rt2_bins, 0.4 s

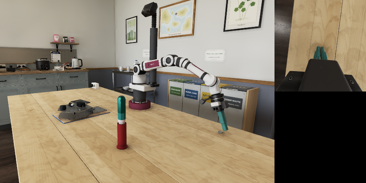R -42 642 33, -1 36 -93, 100 4 1, 2. Camera 809 1027 377, -60 -78 -19, -80 61 1

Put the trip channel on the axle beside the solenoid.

0 128 128 127 129 129 129 235
